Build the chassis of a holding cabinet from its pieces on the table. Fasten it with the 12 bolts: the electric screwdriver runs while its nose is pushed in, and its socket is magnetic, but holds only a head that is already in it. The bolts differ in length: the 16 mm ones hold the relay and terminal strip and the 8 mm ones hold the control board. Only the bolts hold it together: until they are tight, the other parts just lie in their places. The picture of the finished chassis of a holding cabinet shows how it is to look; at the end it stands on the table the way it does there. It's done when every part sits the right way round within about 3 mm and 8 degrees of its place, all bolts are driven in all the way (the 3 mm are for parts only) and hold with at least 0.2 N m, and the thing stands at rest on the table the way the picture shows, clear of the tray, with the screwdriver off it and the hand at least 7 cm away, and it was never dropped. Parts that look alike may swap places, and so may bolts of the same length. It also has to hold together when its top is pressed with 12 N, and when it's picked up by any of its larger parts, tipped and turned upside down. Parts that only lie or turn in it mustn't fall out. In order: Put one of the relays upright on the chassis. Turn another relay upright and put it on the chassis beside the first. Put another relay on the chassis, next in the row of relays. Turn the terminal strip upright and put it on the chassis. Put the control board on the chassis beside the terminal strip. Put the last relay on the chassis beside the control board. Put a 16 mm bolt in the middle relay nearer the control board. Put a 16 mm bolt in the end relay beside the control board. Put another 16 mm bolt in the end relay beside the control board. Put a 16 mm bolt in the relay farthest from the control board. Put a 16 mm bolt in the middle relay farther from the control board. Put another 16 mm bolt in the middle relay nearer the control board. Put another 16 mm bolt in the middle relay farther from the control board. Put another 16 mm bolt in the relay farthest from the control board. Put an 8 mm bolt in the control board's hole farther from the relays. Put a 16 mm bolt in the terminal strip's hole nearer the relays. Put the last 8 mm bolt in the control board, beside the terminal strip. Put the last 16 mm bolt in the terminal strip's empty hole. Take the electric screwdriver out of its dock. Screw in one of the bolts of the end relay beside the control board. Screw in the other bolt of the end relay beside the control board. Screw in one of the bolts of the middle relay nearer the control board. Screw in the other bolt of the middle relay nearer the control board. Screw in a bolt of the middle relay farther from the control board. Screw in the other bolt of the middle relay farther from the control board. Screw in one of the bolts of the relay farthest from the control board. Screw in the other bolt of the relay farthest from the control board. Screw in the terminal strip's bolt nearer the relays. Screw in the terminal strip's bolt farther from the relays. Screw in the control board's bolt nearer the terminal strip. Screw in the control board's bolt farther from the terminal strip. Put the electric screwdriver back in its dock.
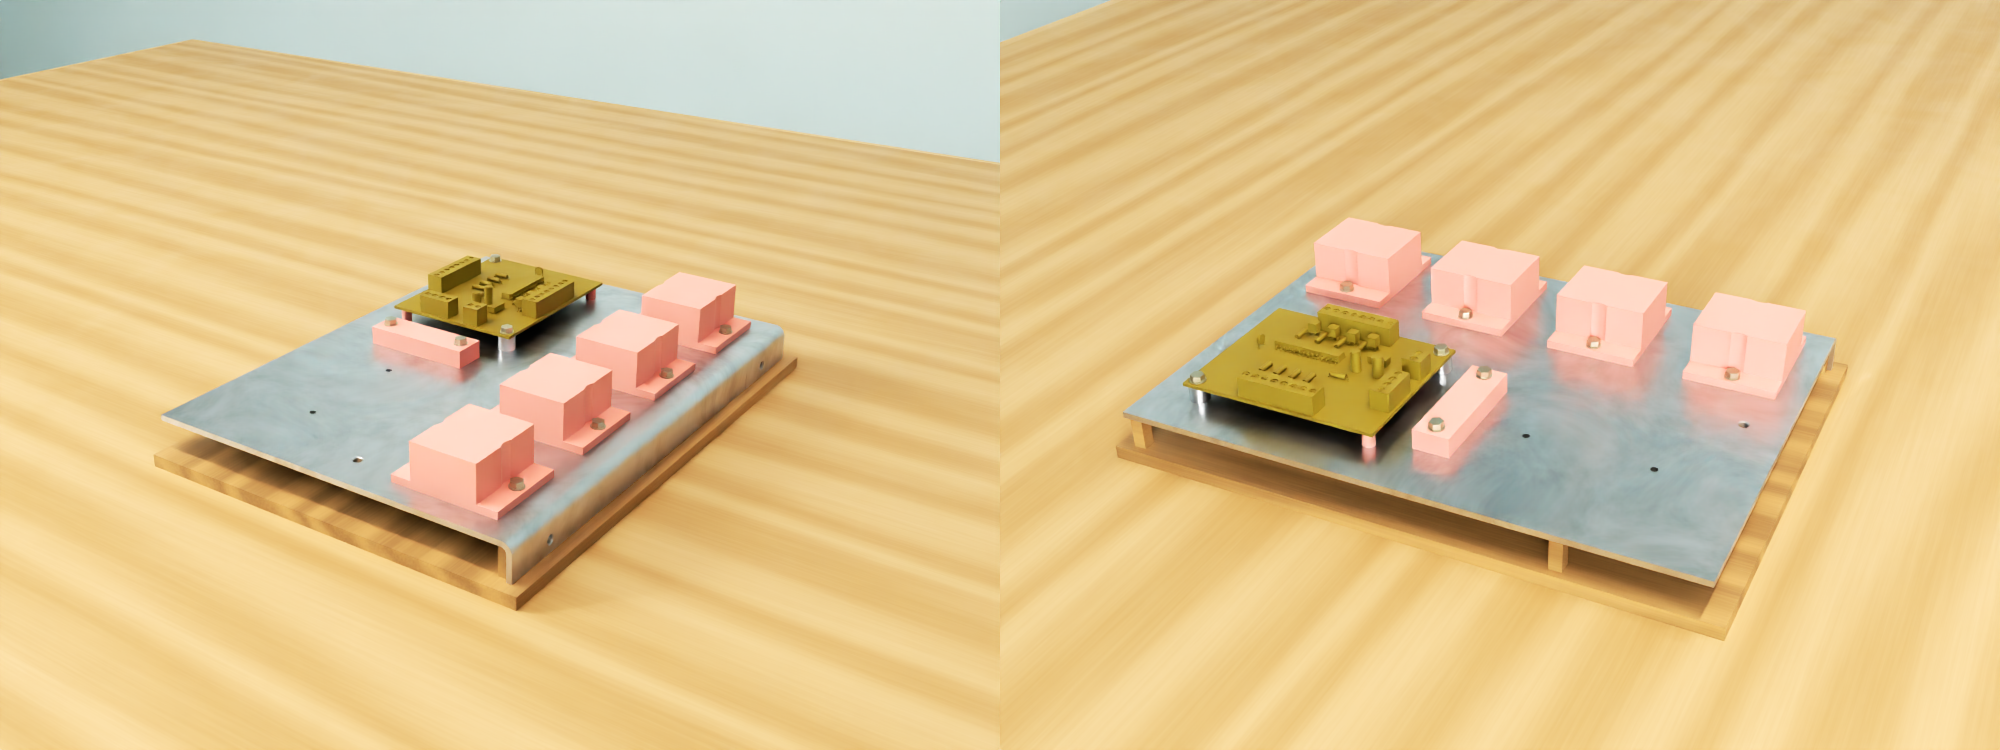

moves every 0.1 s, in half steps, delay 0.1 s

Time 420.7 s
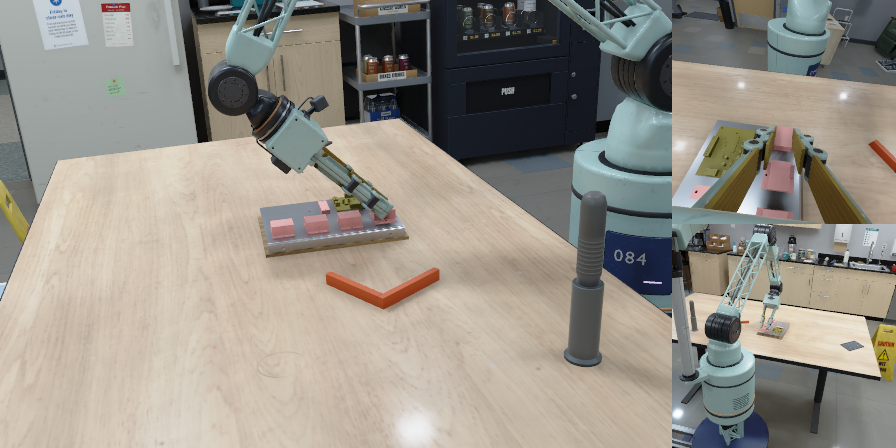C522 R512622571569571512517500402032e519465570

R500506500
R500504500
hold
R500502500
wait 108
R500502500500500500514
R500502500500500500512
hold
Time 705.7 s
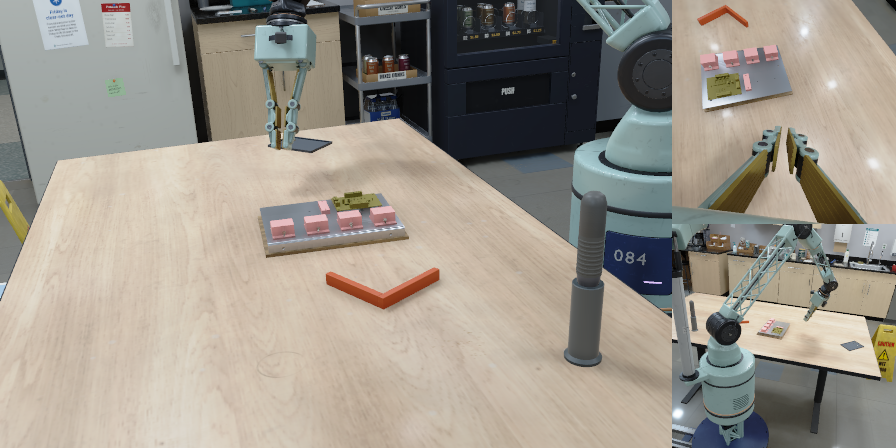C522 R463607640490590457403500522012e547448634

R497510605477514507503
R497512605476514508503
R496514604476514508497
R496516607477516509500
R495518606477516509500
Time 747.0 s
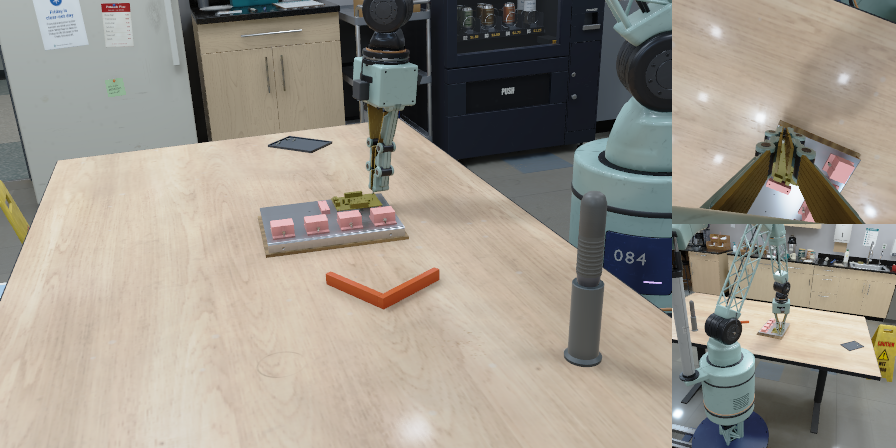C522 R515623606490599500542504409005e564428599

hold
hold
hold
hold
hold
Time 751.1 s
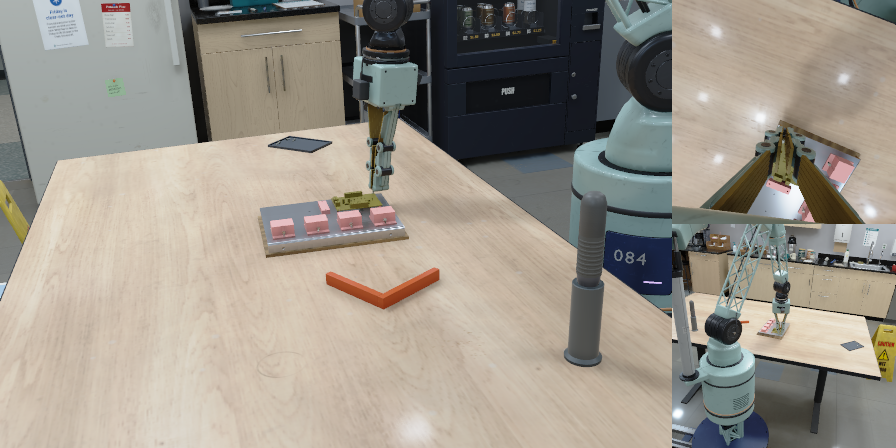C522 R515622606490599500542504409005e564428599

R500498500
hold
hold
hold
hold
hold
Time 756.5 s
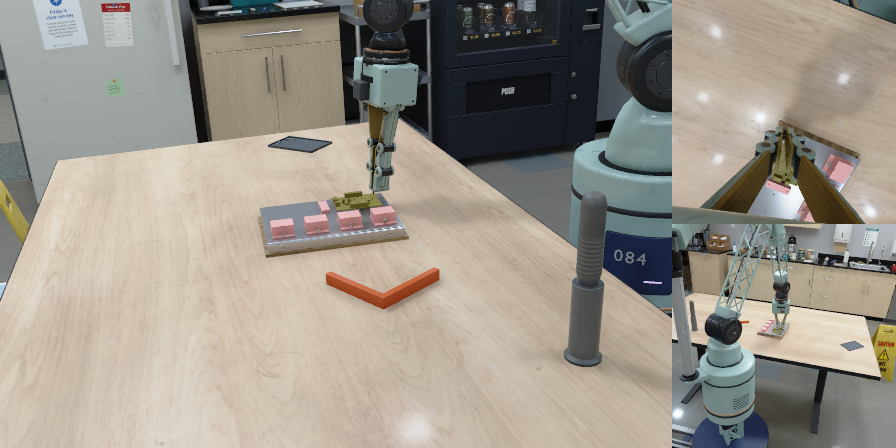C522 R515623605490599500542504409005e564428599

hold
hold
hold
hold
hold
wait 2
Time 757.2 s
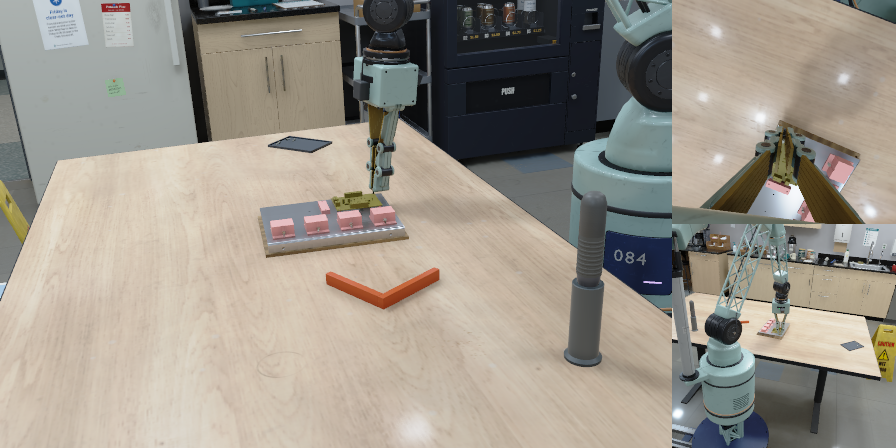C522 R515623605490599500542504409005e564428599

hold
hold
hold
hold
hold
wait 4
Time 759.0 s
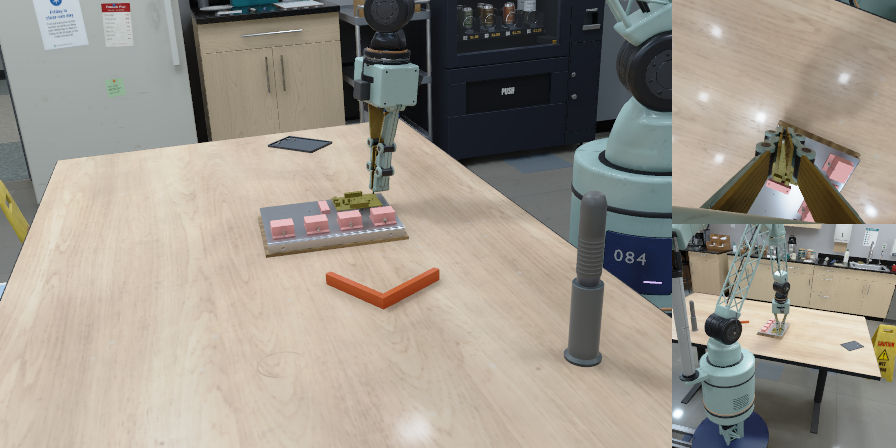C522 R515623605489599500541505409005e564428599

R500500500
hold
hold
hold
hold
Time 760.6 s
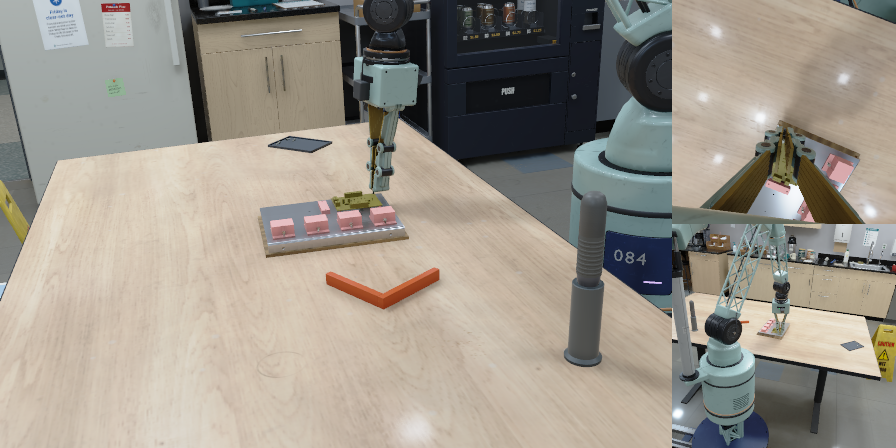C522 R515623605490599500542504409005e564428599

hold
hold
hold
hold
hold
hold
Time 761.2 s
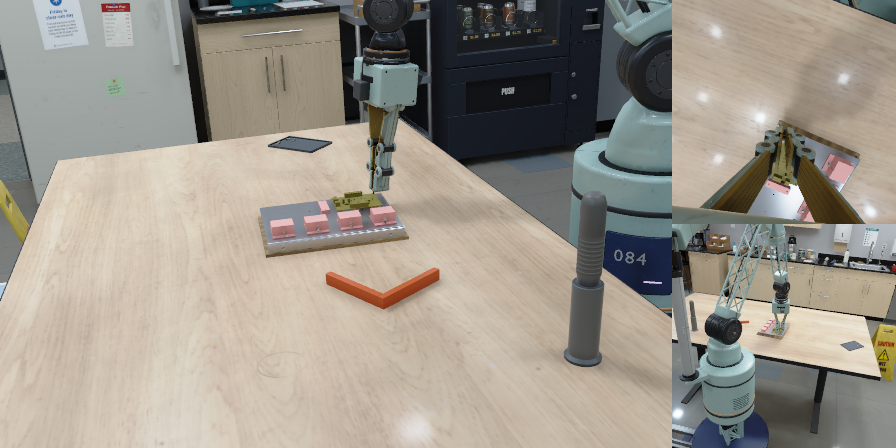C522 R515623605490599500542504409005e564428599

hold
hold
hold
hold
hold
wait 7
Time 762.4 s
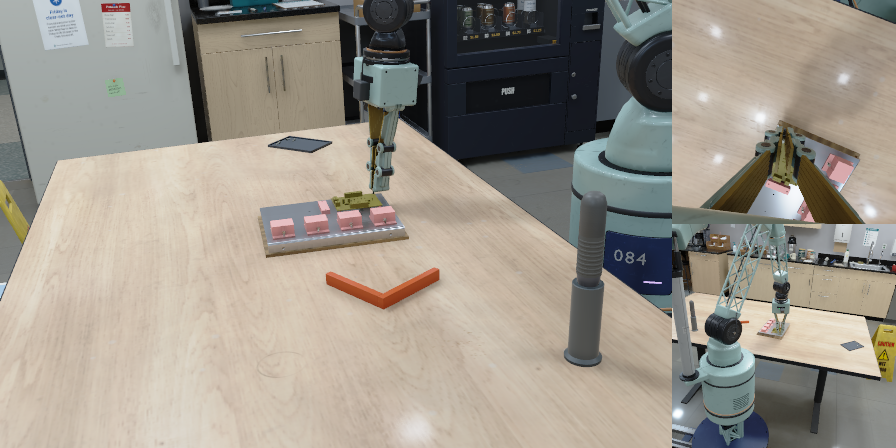C522 R515623605490599500542504409005e564428599

hold
hold
hold
hold
hold
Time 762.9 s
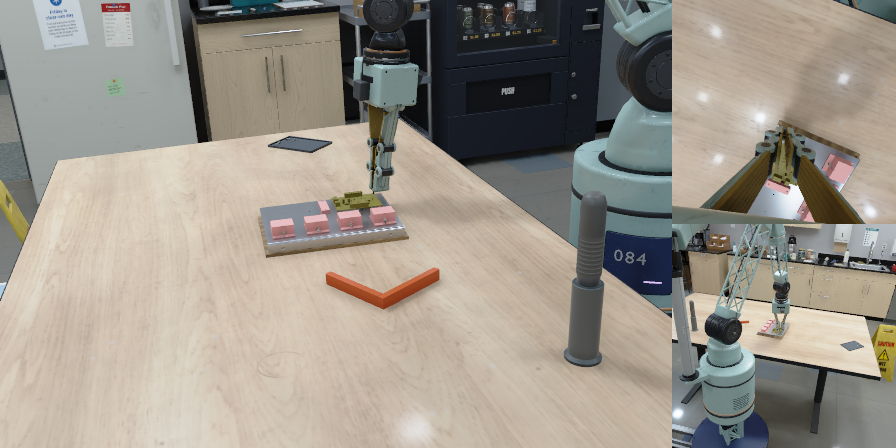C522 R515623605490599500542504409005e564428599

hold
hold
hold
hold
hold
hold
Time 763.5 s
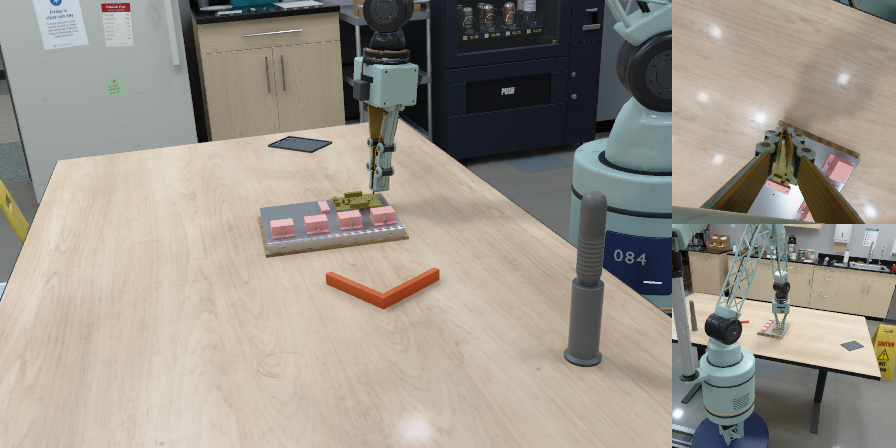C522 R515623605490599500542504409005e564428599

hold
hold
hold
hold
hold
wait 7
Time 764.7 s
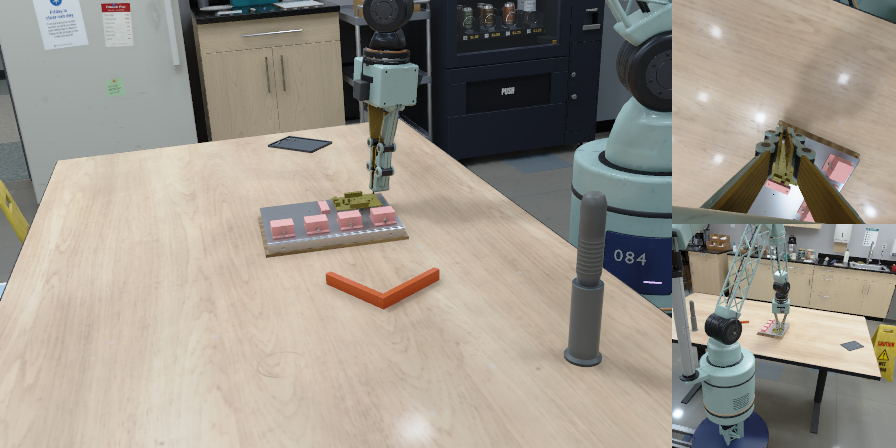C522 R515623605490599500542504409005e564428599

hold
hold
hold
hold
hold
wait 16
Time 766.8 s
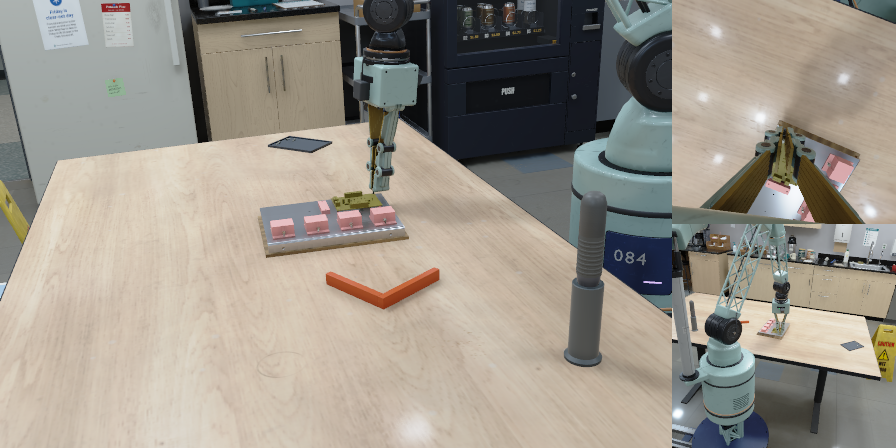C522 R515623605490599500542504409005e564428599

hold
hold
hold
hold
hold
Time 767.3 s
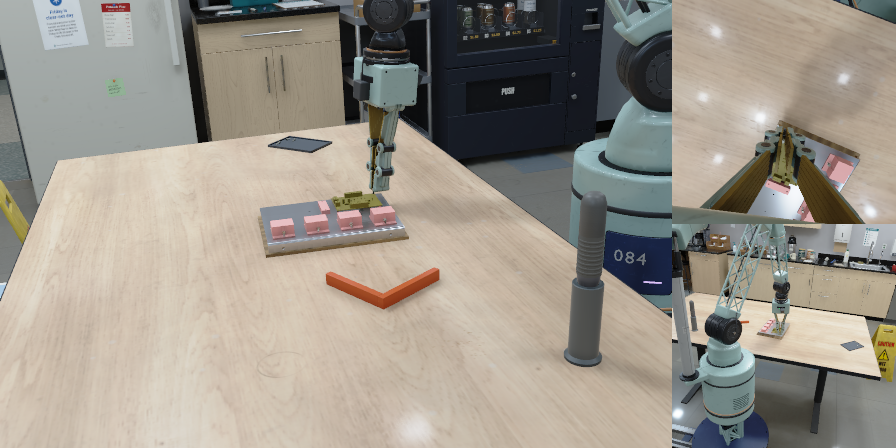C522 R515623605490599500542504409005e564428599

hold
hold
hold
hold
hold
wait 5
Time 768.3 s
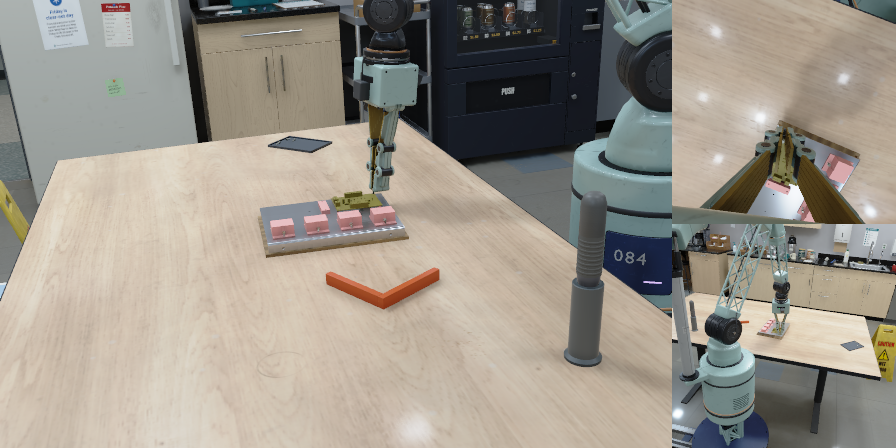C522 R515623605490599500542504409005e564428599

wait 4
R501498498
hold
R498498499
hold
R497500498
hold
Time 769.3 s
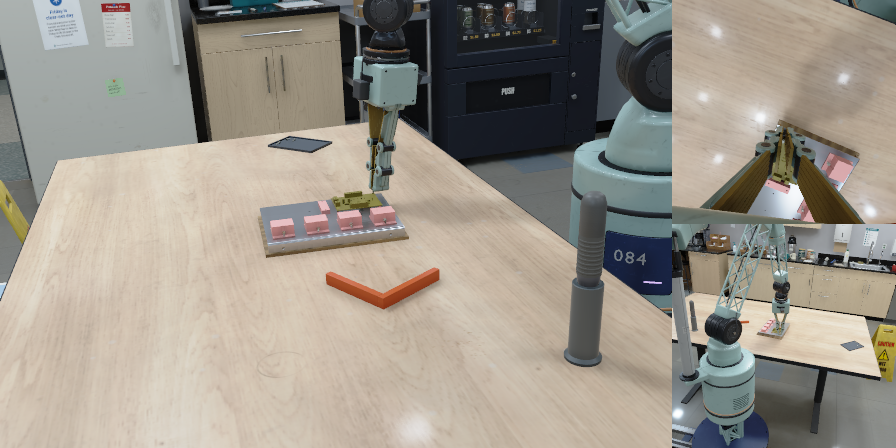C522 R515622605490599500542504409005e564428598

hold
hold
hold
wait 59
R500502500
hold
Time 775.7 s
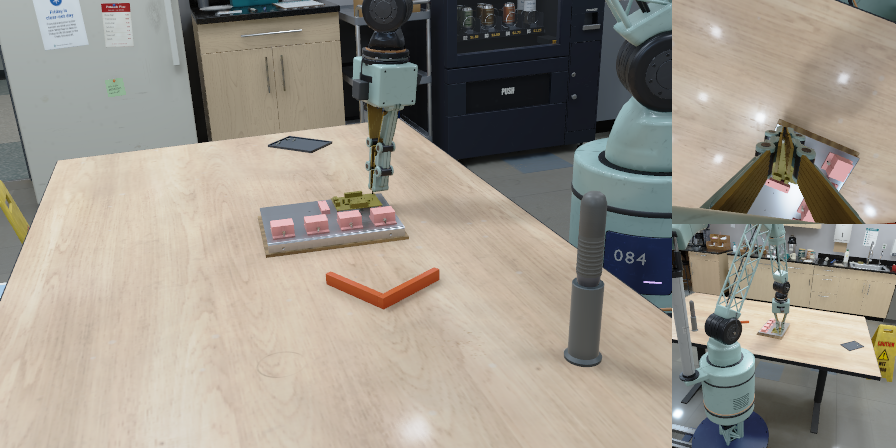C522 R515623605490599500542504409005e564428598

hold
hold
hold
R500502500
hold
hold
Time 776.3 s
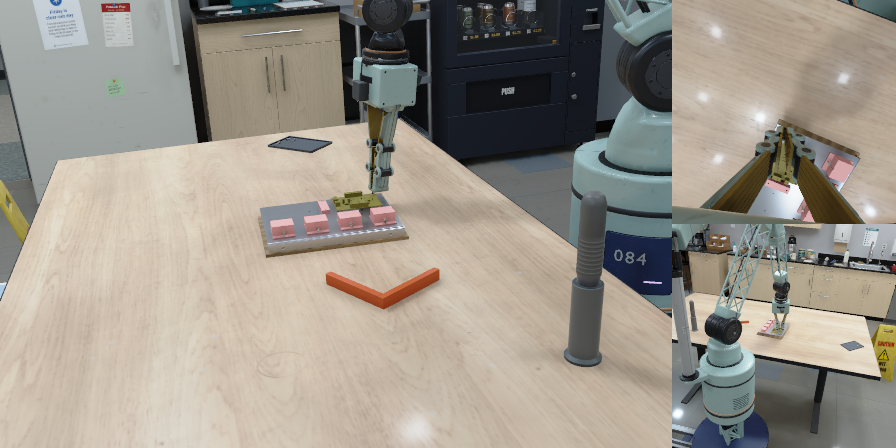C522 R515623605490599500542505409005e564428598

hold
hold
R500502500
R501504498
R501506498
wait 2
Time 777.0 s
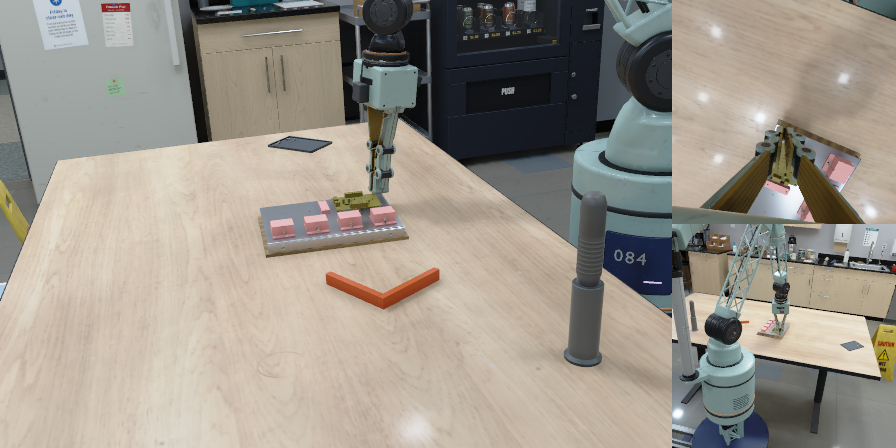C522 R515624605490599500542504409005e563428598

hold
hold
hold
hold
hold
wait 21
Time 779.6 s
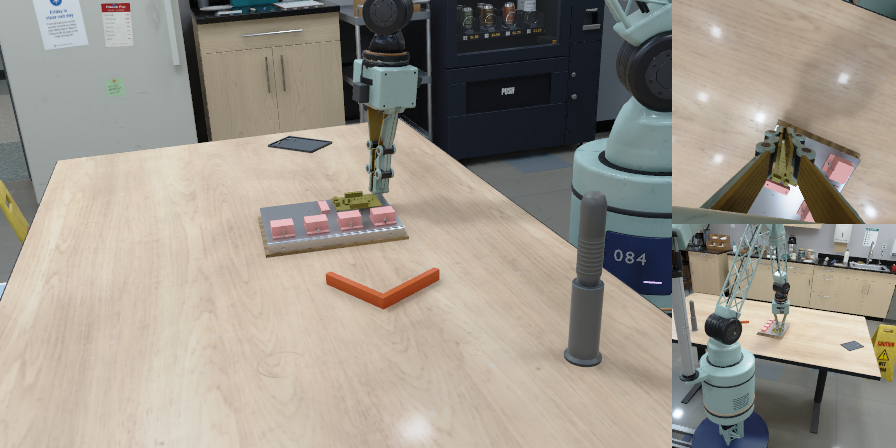C522 R515624605490599500542504409005e563429598

hold
hold
hold
hold
hold
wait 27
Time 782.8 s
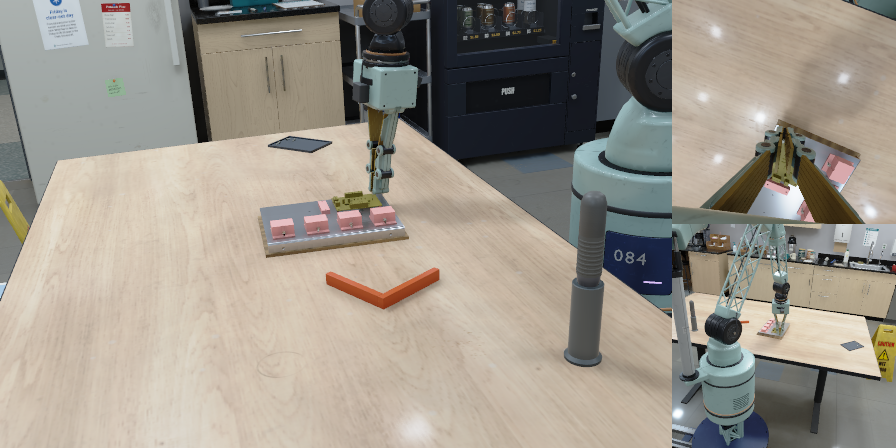C522 R515624605490599500542504409005e563429598

hold
hold
hold
hold
hold
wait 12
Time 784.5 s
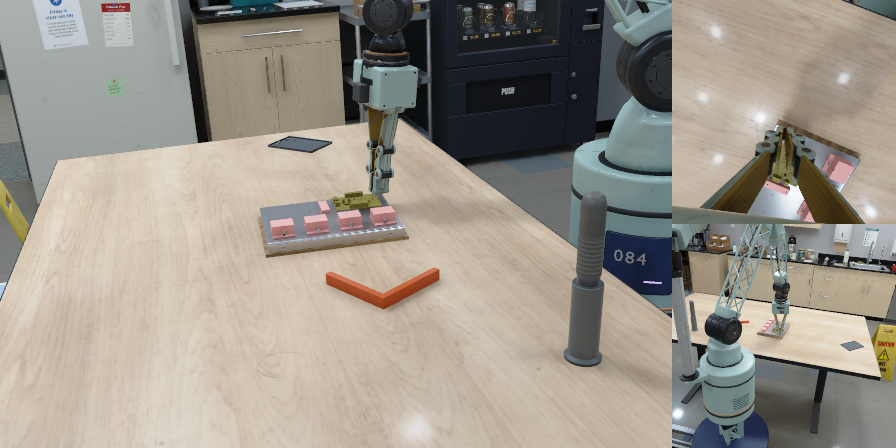C522 R515624605490599500542504409005e563429598

hold
hold
hold
hold
hold
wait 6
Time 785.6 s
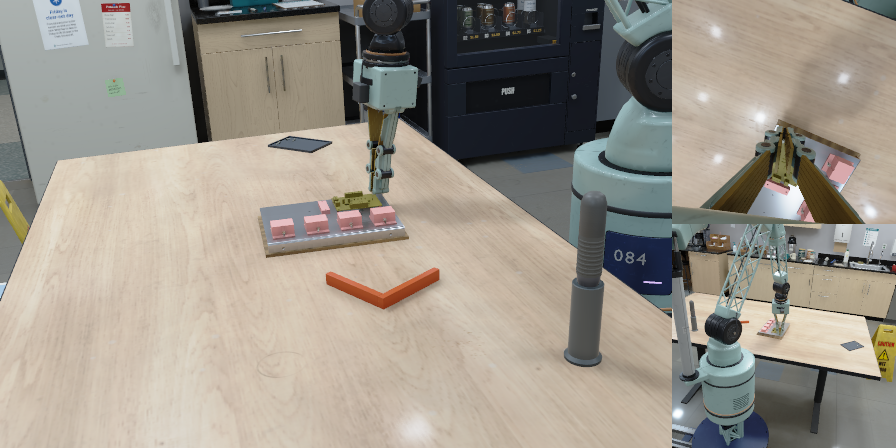C522 R515624605490599500542504409005e563429598

hold
hold
hold
hold
hold
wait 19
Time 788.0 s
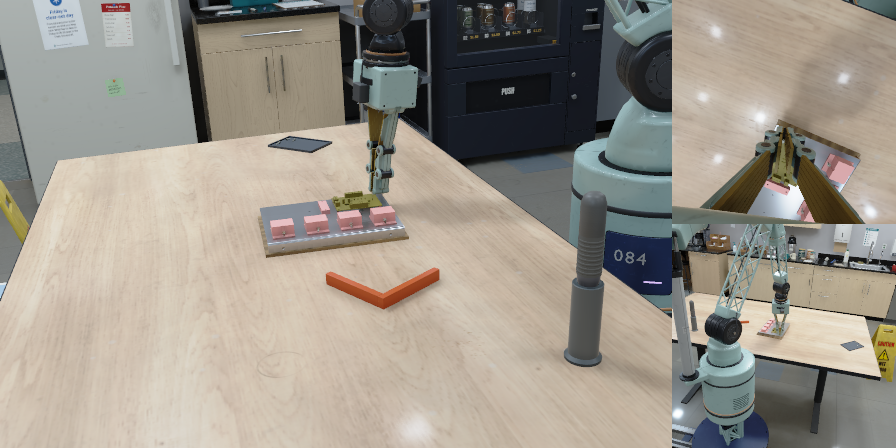C522 R515624605490599500542504409005e563429598

hold
hold
hold
hold
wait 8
R499500502
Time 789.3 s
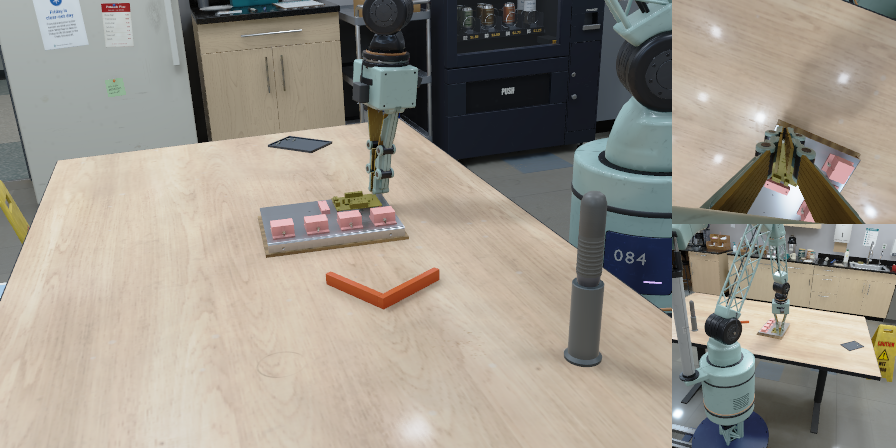C522 R515624605490599500542504409005e563429598

hold
hold
hold
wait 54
R500500500500500500514
R500500500500500500506
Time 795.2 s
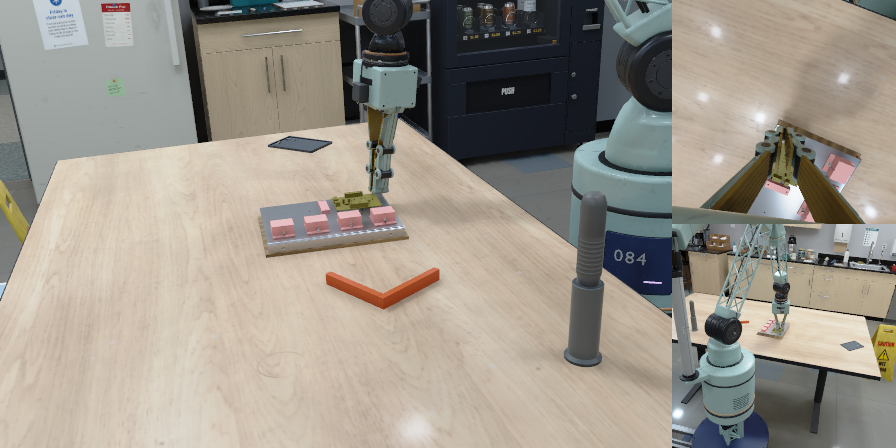C522 R515624605490599500542504409005e563429598

hold
hold
R502494501
R502484501
R502468504500504500500
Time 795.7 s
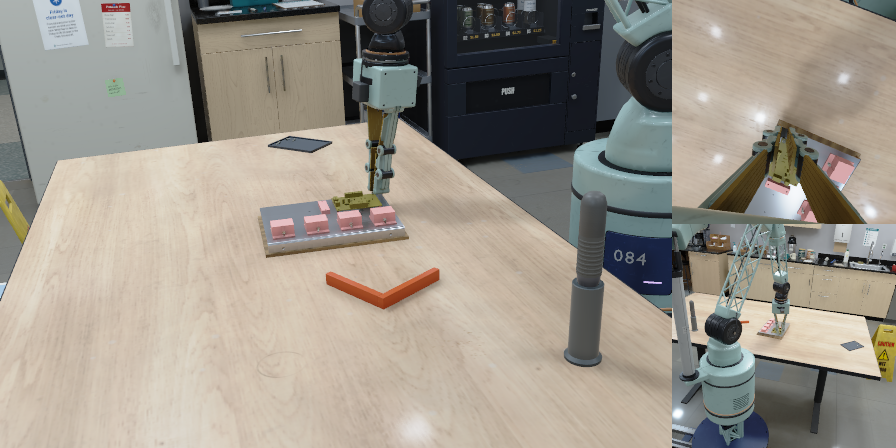C522 R515623605490599500542504409012e563428598

R498452511500508496500
R491448522503516492500
R479464541503526488500
R471482553505532484500
R469490561505536482500
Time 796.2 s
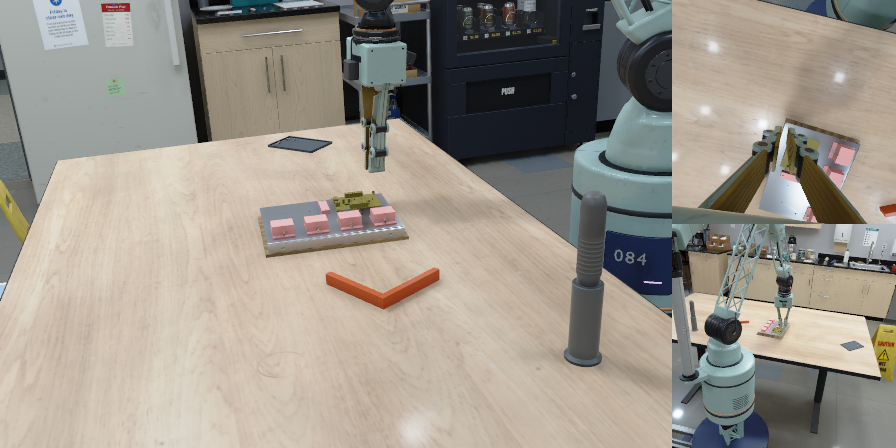C522 R512613612497600502526503403012e570425600

R468490558505538482500
R467492560503538483500
R467492560502536482500
R469492561502536482500
R468492562501536484500
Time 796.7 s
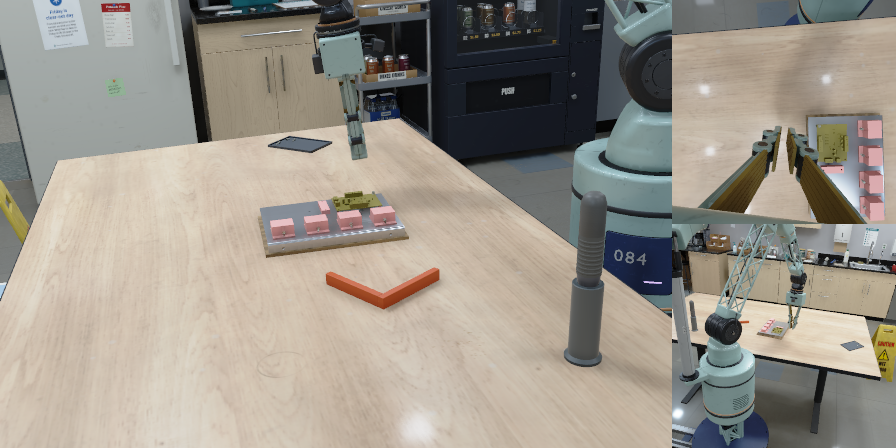C522 R504610626512599501497502400012e562430606

R469494561499538483500
R470494562498538485500
R470496562496536483500
R470494562496536483500
R469498563495536485500
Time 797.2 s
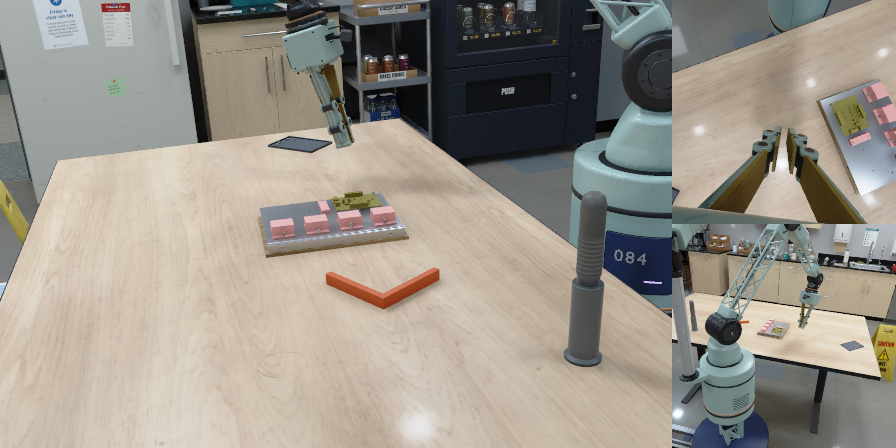C522 R496608641525596492465501406012e551439619

R470498562494536484500
R472500563492536486500
R470502562490538486500
R475502562489538488500
R472504563489536488500
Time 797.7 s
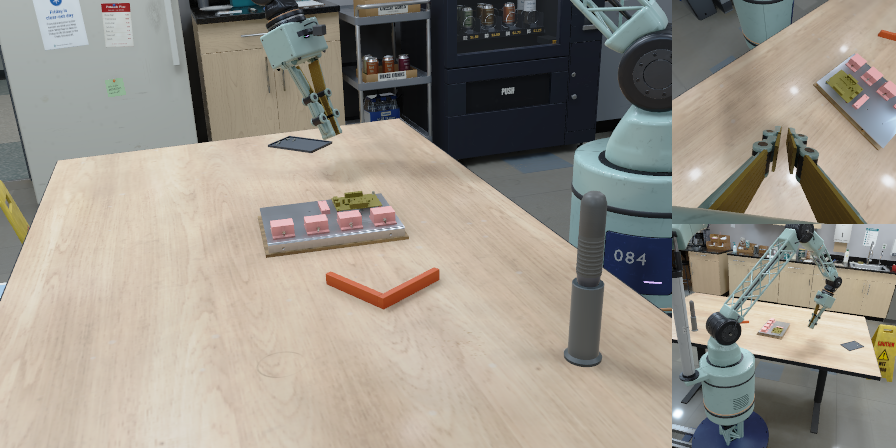C522 R489607657533591476437502422012e542452635

R472504563489536488500
R470506562488538490500
R473508561486538491500
R473510561484538492500
R474510564484538492500
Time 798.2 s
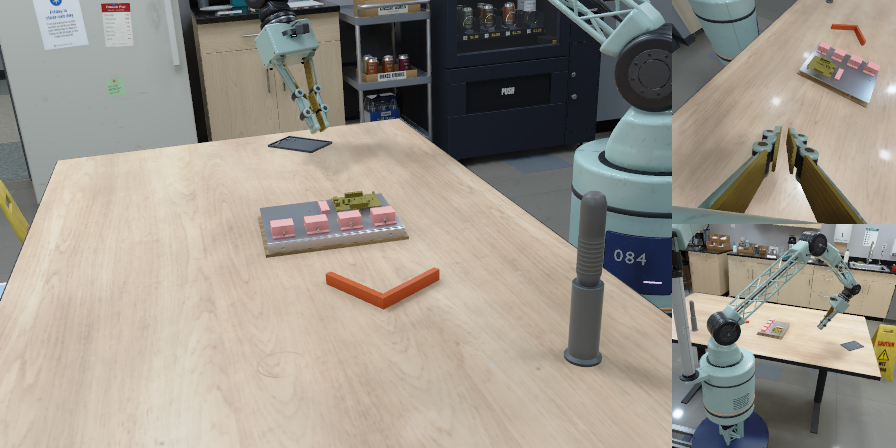C522 R482607672530585456416502446012e537467654

R477512563483538494503
R475510562483538497500
R475512562483538497500
R475512562482538498495
R476514560481540500500
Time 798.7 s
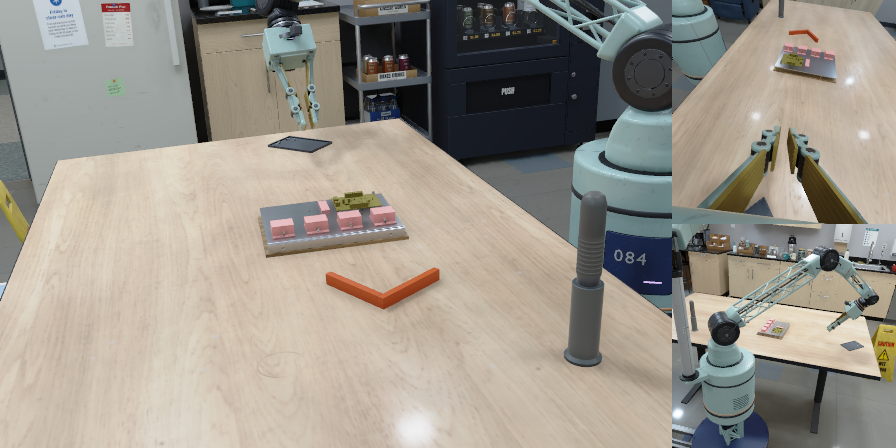C522 R475609688518576437403503475015e537484674

R478514562481540500500
R477516559483540501500
R477518559482540503500
R477516559482540505500
R477518559482540505500
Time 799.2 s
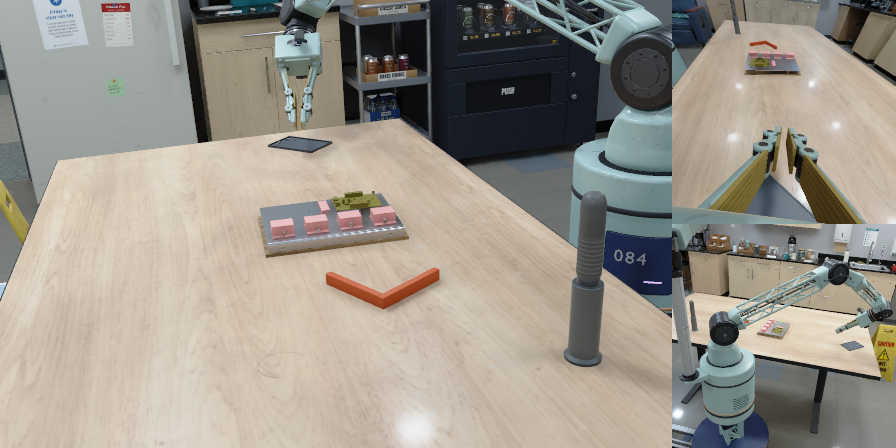C522 R469613703496565424400502508011e542498691

R477518559482540505500
R479520560484540506500
R477520559485540509500
R478518557485542509500
R478522557485542509500
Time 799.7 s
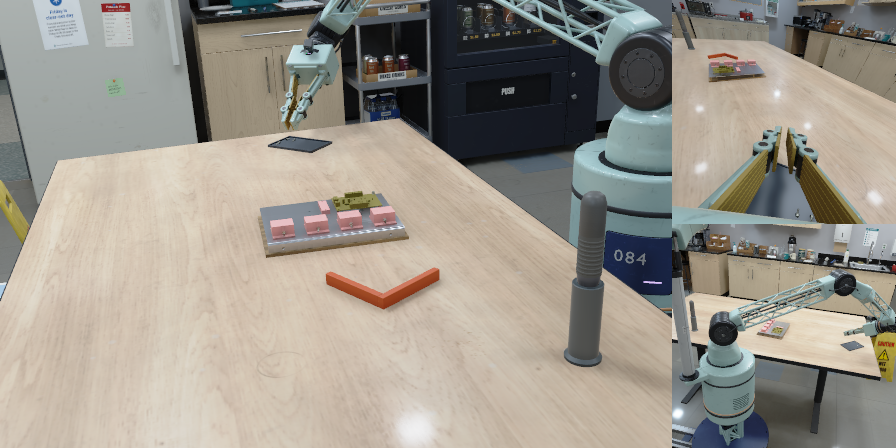C522 R463617718468553422408502539011e551508704

R478520557485542512500
R478520557487540513500
R479520555488540511500
R480526551491538511500
R482530543493534512500
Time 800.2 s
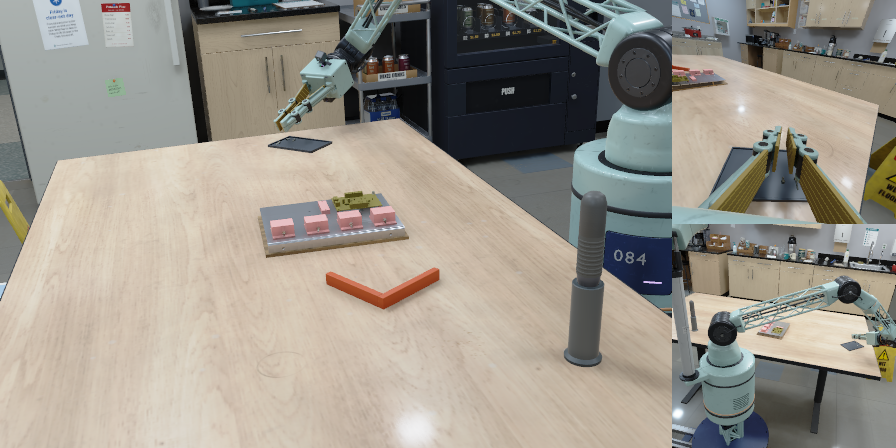C522 R458621733440540431425502566011e559514713

R486534529495524508500
R495532516498514503500
R498524503
hold
hold
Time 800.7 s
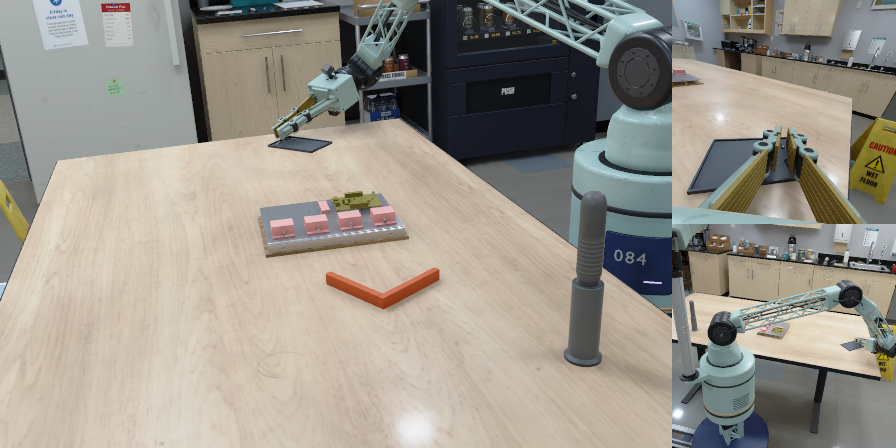C522 R455628738430535438434501575011e561519716

hold
hold
hold
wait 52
R500502500
R500504500
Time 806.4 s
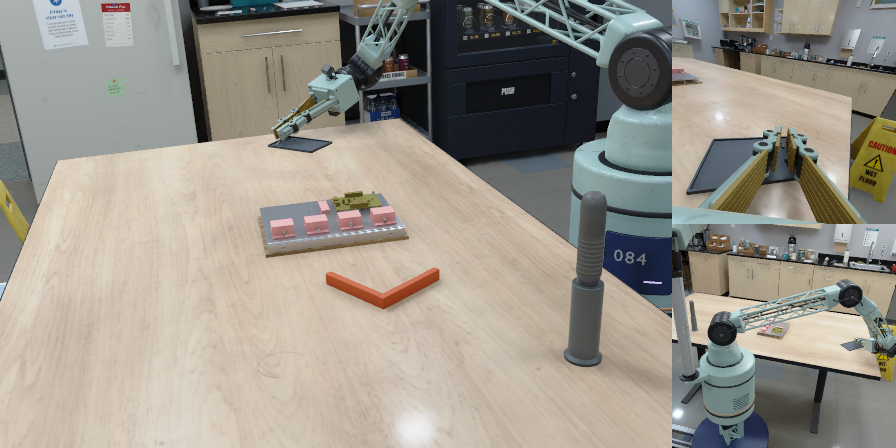C522 R455628738429535439435501576011e561518716

R499508502
R499508502499502502500
R500508500
R504506498
R505504496
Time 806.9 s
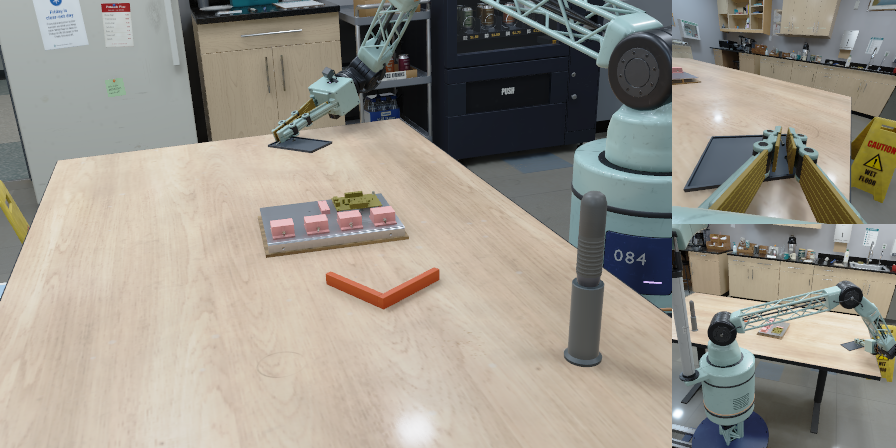C522 R455630738429534439435501576011e561520716

R505504496
R504504493
R504502493
R503500495
hold
